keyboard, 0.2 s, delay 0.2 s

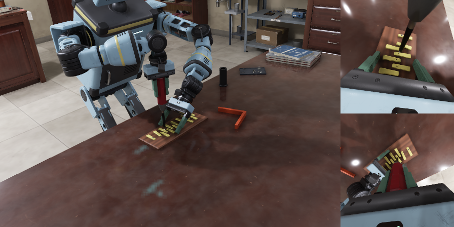R -80 532 1145, -1 100 0, -92 -1 -39, 33. L -63 704 1165, -54 64 -55, -72 0 70, 90. Base. Camera 731, -4 48 88, 100 8 0

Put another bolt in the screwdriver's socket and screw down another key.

R> f3 w1 x33
